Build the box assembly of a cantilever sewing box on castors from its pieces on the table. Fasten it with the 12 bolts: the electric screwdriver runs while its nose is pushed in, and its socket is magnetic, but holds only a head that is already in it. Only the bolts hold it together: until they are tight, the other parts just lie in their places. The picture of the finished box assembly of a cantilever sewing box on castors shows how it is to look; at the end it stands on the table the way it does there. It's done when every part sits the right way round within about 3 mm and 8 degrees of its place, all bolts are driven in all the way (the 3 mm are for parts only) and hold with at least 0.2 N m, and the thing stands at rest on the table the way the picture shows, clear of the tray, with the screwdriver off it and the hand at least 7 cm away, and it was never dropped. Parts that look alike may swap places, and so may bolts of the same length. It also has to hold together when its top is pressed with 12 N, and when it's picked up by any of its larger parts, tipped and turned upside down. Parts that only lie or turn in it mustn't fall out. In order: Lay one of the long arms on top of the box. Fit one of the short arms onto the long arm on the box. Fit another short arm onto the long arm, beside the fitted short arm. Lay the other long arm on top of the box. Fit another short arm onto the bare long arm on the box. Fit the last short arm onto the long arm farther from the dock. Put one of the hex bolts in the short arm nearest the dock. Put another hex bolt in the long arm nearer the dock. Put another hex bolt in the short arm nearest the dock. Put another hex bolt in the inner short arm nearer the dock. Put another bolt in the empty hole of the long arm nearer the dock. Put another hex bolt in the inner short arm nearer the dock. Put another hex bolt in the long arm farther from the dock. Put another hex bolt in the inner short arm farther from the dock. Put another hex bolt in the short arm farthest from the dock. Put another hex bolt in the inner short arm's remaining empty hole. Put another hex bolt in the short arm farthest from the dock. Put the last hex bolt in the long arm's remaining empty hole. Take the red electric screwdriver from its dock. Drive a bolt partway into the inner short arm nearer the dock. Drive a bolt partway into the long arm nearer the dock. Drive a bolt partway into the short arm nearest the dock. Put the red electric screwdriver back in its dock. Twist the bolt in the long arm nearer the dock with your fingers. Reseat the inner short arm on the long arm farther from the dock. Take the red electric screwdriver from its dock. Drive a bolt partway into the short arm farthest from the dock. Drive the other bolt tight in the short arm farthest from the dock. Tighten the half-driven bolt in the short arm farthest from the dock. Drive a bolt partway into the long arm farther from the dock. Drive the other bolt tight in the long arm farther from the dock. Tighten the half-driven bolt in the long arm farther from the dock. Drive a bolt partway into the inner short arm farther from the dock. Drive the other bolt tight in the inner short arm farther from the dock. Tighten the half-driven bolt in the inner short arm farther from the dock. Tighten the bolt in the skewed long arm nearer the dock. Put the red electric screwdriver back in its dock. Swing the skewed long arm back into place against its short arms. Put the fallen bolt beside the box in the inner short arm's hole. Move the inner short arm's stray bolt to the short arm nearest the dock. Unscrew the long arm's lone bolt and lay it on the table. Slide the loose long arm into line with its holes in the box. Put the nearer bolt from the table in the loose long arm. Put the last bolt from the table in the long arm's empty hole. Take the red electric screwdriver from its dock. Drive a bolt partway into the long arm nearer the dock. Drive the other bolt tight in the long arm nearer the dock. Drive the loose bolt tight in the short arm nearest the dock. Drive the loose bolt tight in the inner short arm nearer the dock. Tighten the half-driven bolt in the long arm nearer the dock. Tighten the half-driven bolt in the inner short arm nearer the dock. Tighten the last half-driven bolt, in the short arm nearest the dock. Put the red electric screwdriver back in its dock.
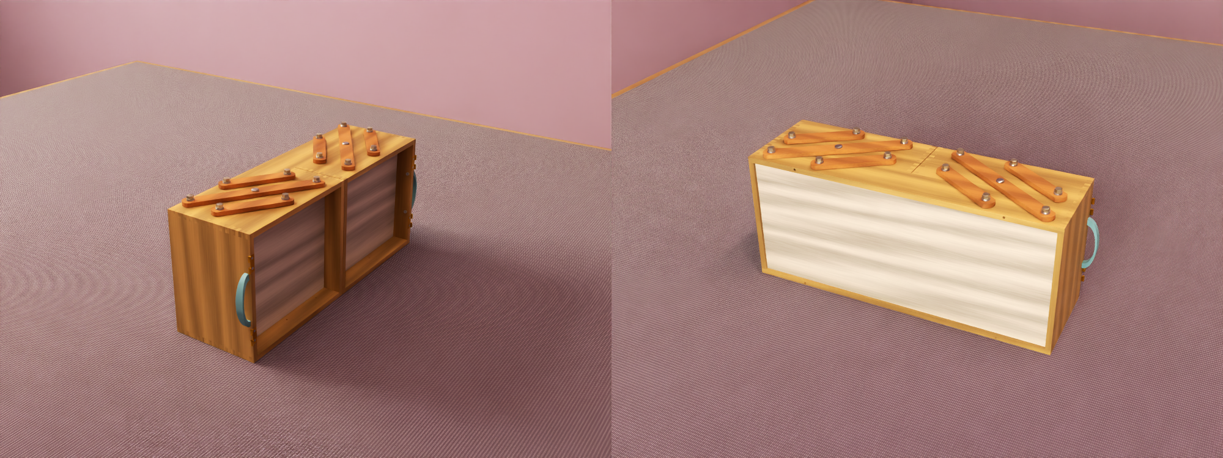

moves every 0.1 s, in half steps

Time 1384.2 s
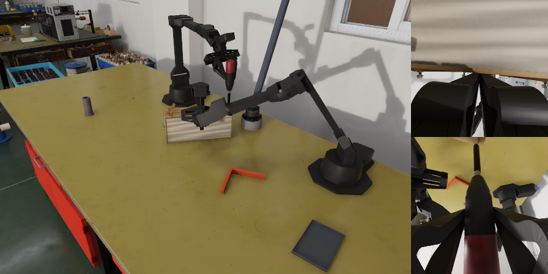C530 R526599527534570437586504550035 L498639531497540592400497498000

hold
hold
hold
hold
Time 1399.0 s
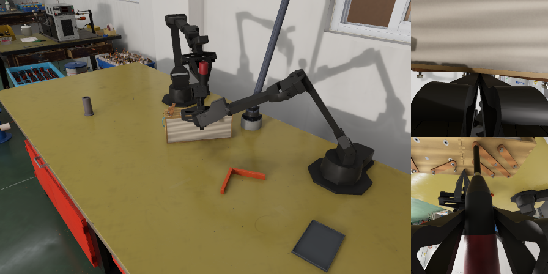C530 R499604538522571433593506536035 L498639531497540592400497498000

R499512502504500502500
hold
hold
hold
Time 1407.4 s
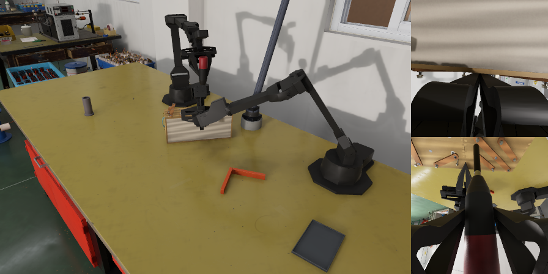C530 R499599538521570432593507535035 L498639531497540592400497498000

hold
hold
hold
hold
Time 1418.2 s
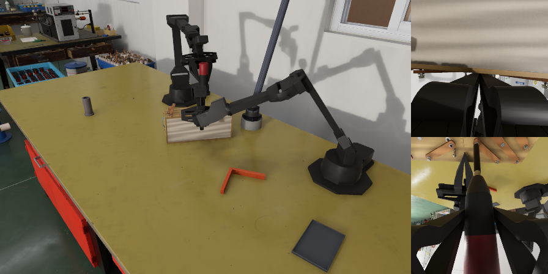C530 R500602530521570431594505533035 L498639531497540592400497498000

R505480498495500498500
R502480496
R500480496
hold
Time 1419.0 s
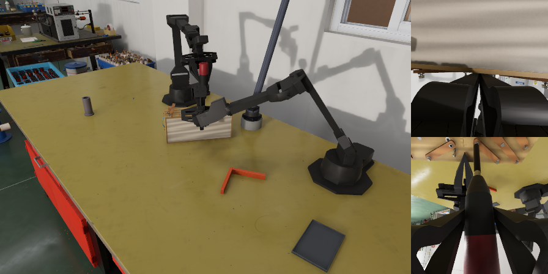C530 R500602530521570431594505534035 L498639531497540592400497498000

hold
hold
hold
hold
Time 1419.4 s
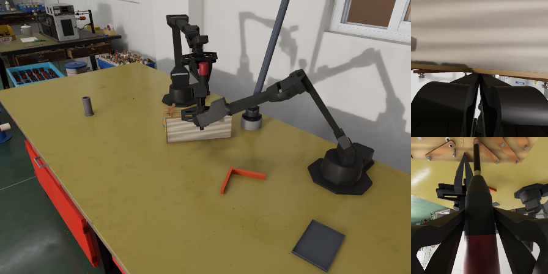C530 R500602530521570431594505534035 L498639531497540592400497498000

hold
hold
hold
hold
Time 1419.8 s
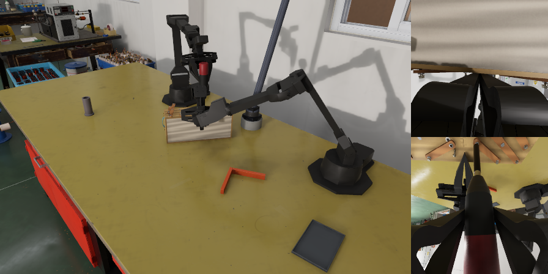C530 R500602530521570431594505534035 L498639531497540592400497498000

hold
R503478499
R507474503493498497500
R508474506
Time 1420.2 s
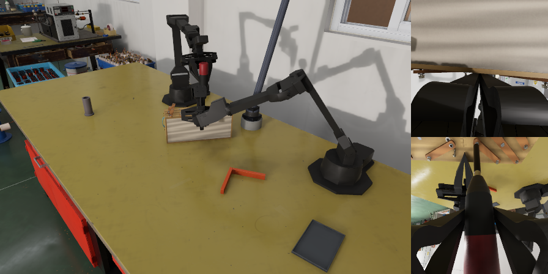C530 R500602530521570432594505534035 L498639531497540592400497498000

hold
R510474507
hold
R510472507
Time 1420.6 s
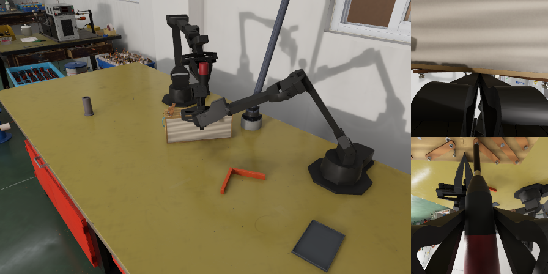C530 R500602530521570431594505534035 L498639531497540592400497498000

R510472507493498497500
R507474503
R504478500495500498500
R504480500
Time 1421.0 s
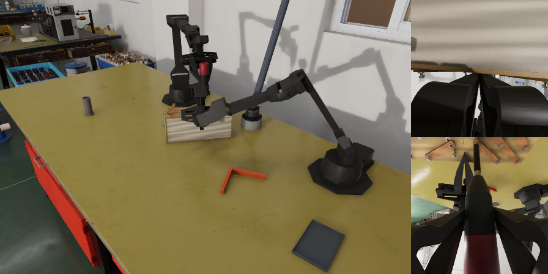C530 R500602530521570431594505534035 L498639531497540592400497498000

R510480502495498498500
R507480503
R502476505493500497500
R499476506
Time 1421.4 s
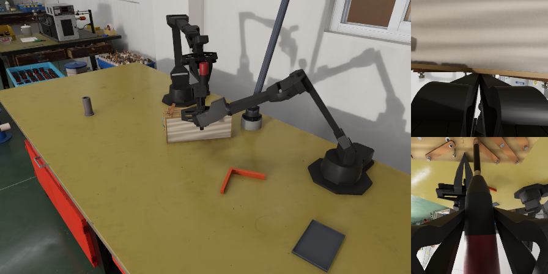C530 R500602530521570431594505534035 L498639531497540592400497498000

hold
R499476502
R499474497
R500474496
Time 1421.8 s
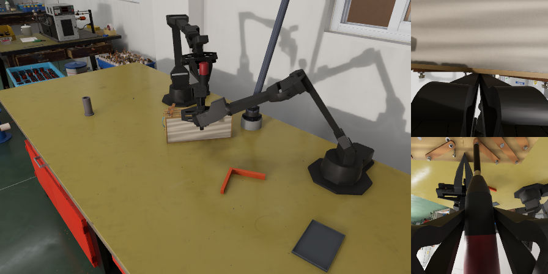C530 R500602530521569431594505534035 L498639531497540592400497498000

R501474494
R504474495
R509474495495498498500
R511474496
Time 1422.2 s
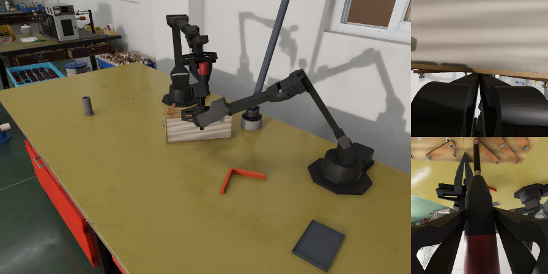C530 R500602530521569431594505534035 L498639531497540592400497498000

hold
R512474499
R510474502
R507474503
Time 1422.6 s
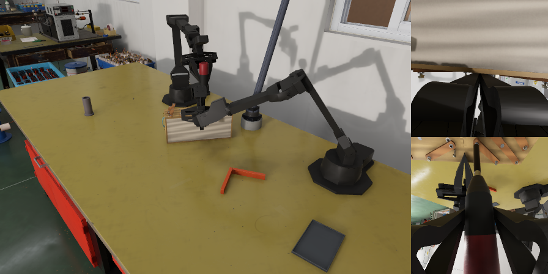C530 R500602530521570431594505534035 L498639531497540592400497498000

R501474503493500497500
R502476501495500498500
R502480496
R502480495
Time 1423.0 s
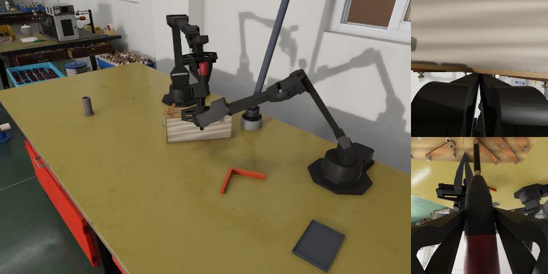C530 R500602530521570431594505534035 L498639531497540592400497498000

hold
hold
hold
hold
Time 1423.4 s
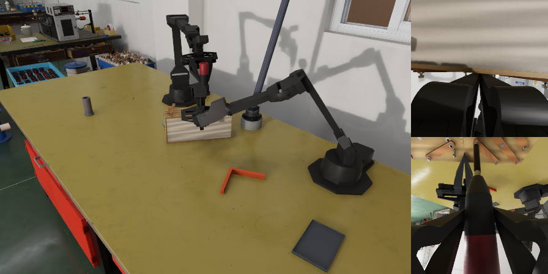C530 R500602530521570431594505534035 L498639531497540592400497498000

hold
hold
hold
hold
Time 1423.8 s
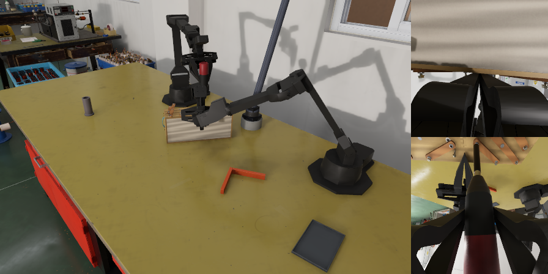C530 R500602530521570431594505534035 L498639531497540592400497498000

hold
R506476501
R509472504493498497500
R512474503
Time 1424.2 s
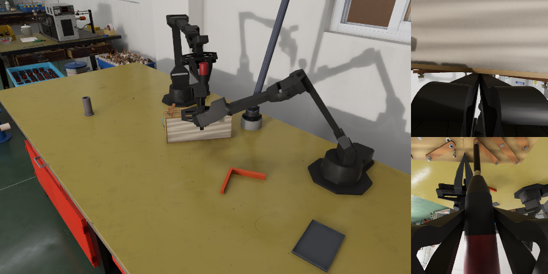C530 R500602530521570431594505534035 L498639531497540592400497498000

R513476501493496497500
R513476499
R513476499
R513476499
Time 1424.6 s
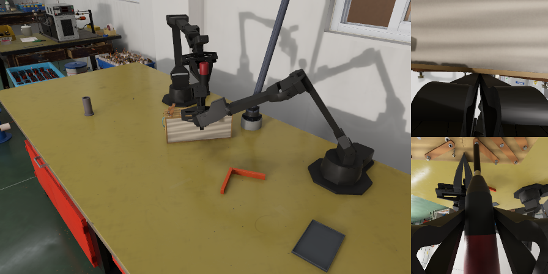C530 R500602530522569431594505534035 L498639531497540592400497498000

hold
R507478499494498499500
R502480496495500498500
R503480497
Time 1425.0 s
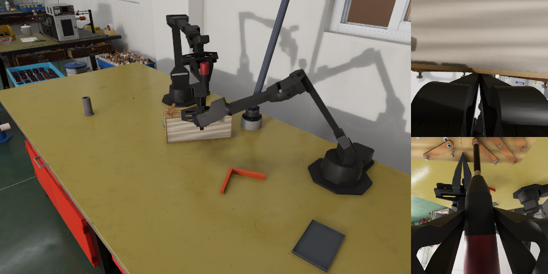C530 R501602530522569431594505535035 L498639531497540592400497498000

R507480499495498498500
R509480500
hold
R503480497495500498500
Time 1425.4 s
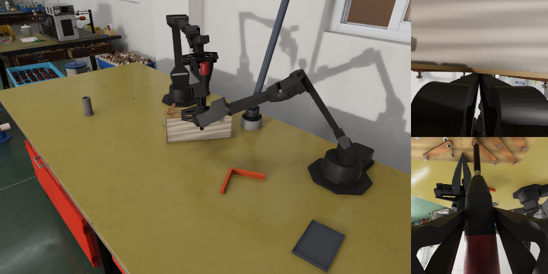C530 R501602530522570432594505535035 L498639531497540592400497498000

R500478496
R498478495
R496478494494502499500
hold
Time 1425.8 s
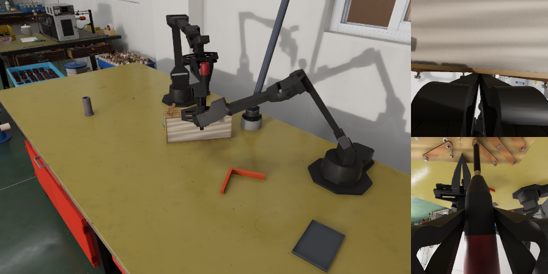C530 R501603531522570432594505535035 L498639531497540592400497498000

hold
R502478496495500498500
R507478499495498498500
R509478500
